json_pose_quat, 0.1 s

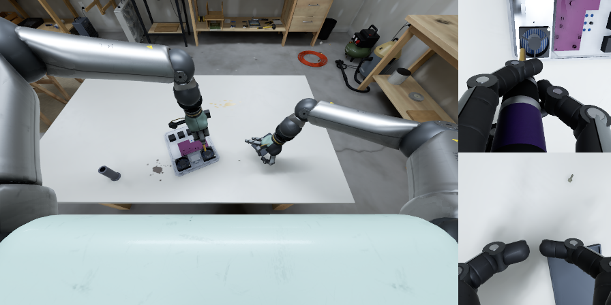R 471 -154 89, -4 31 -95, 86 50 13, 9, tips 0 -14 129, 23 103 129, 0 12 131, -23 102 130. L 513 118 218, 7 -1 -100, 94 33 7, 24, tips 0 9 144, 23 -2 147, 0 -33 146, -23 10 140. Base. Head 0 60. Camera 123 0 748, 49 0 -87, 0 -100 0
{"right": {"position": [0.471, -0.154, 0.089], "rotation": [0.093, -0.485, -0.860, -0.126], "gripper": 0.009, "thumb": [0.000, -0.014, 0.129], "index": [0.023, 0.103, 0.129], "middle": [0.000, 0.012, 0.131], "ring": [-0.023, 0.102, 0.130]}, "left": {"position": [0.513, 0.118, 0.218], "rotation": [0.033, 0.578, 0.815, 0.018], "gripper": 0.024, "thumb": [0.000, 0.009, 0.144], "index": [0.023, -0.002, 0.147], "middle": [0.000, -0.033, 0.146], "ring": [-0.023, 0.010, 0.140]}, "base": [0.000, 0.000, 0.000], "head": [-0.002, 1.049]}

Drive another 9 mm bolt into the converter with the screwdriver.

{"right": {"position": [0.472, -0.142, 0.085], "rotation": [0.067, -0.352, -0.928, -0.098], "gripper": 0.008, "index": [0.023, 0.102, 0.129], "middle": [0.000, 0.013, 0.131], "ring": [-0.023, 0.103, 0.130]}, "left": {"position": [0.513, 0.118, 0.219], "gripper": 0.009, "thumb": [0.000, -0.010, 0.134], "index": [0.023, -0.001, 0.146], "middle": [0.000, -0.006, 0.138], "ring": [-0.023, 0.011, 0.139]}}
